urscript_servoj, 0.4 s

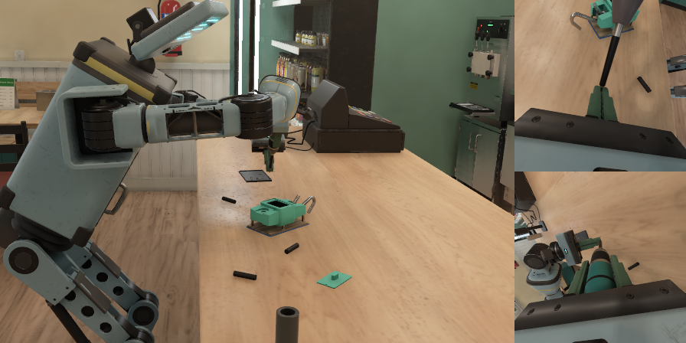R joints 124 3 -87 77 -75 56 -109, 516 180 219, 0 64 -77, 1 -77 -64, 37. L joints 92 65 -67 92 121 -71 106, 513 296 94, 0 -71 -71, -100 -1 0, 2. Torso joints 362. Base. Camera 293 -1575 578, 9 96 -26, 100 -9 2
servoj([2.1650, 0.0536, -1.5194, 1.3517, -1.3111, 0.9725, -1.9057]) # right
rq_move(170) # right
servoj([1.5987, 1.1409, -1.1709, 1.6044, 2.1147, -1.2325, 1.8498]) # left
rq_move(251) # left
set_torso([0.362])
set_base([0.000, 0.000, 0.0000])

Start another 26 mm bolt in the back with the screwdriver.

servoj([2.1540, 0.0397, -1.5244, 1.3411, -1.3180, 0.9608, -1.9072]) # right
rq_move(255) # right
servoj([1.5981, 1.1409, -1.1688, 1.6063, 2.1209, -1.2305, 1.8490]) # left
rq_move(255) # left
